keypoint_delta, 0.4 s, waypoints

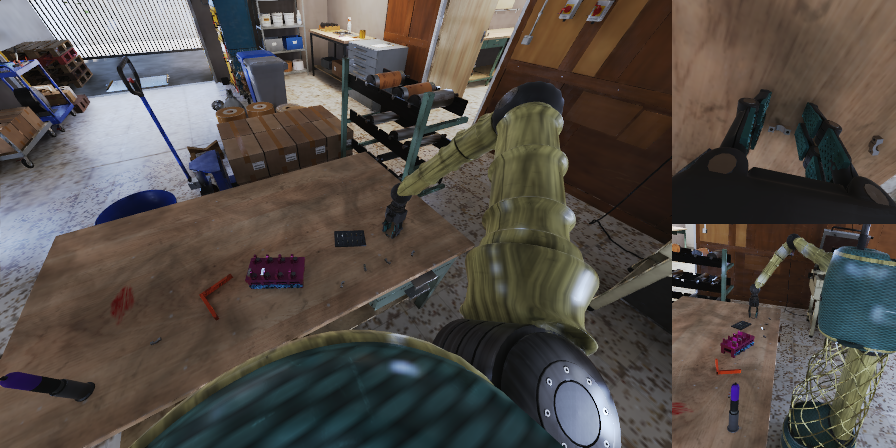R 269 822 725, 0 100 -1, 62 0 -79, 44. Base. Head -27 47. Camera 1607, 0 73 68, 100 0 0

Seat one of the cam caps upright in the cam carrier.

R501507500499500500499500500
